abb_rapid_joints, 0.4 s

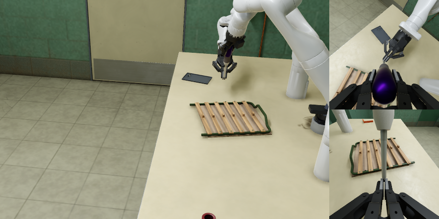R joints -56 56 -43 110 -21 48 128, 437 -271 113, 0 82 -57, 100 0 0, 2. L joints 9 40 -61 87 34 40 -23, 435 -172 279, 13 -56 -82, -80 -55 25, 36. Camera 543 1535 884, 9 -87 -48, -99 -12 3
T_ROB_R: MoveAbsJ [-55.6,56.5,-43.4,109.9,-21.3,48.3,128.2], vmax, fine, tool0;
T_ROB_R: g_MoveTo 1.9;
T_ROB_L: MoveAbsJ [9.5,39.7,-61.5,87.4,34.2,39.5,-23.3], vmax, fine, tool0;
T_ROB_L: g_MoveTo 36.0;

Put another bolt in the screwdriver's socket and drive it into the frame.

T_ROB_R: g_MoveTo 16.9;
T_ROB_L: MoveAbsJ [9.1,39.8,-61.8,87.5,34.0,39.3,-23.2], vmax, fine, tool0;
T_ROB_L: g_MoveTo 0.0;
